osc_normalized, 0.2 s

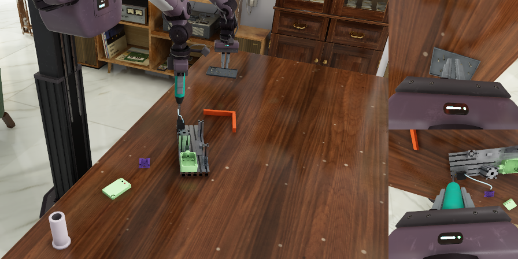R 412 5 192, 0 0 -100, 43 -90 0, 36. L 424 562 58, 2 -6 -100, -93 -38 0, 8. Base. Camera 901 -1229 873, -27 79 -54, 93 35 4

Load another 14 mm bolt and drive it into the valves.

[0.000, 0.000, 0.000, 0.000, 0.000, 0.000, 0.52, 0.006, 0.100, -0.069, 0.075, 0.025, 0.003, 0.84, 0.000, 0.000, 0.000]
